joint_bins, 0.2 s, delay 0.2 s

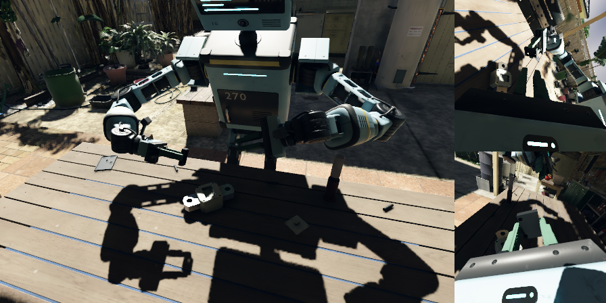R joints 86 50 -69 90 -30 57 -115, 521 -126 236, -5 98 -20, 86 15 49, 37. L joints 90 48 -61 104 -58 48 -4, 513 70 302, 7 -94 -34, -70 -29 65, 14. Torso joints 425. Base. Camera 1108 221 690, -79 -26 -55, -28 96 -4

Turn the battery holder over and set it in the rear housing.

117 106 144 117 140 132 102 62 129 118 123 126 121 119 135 32 128 128 128 128
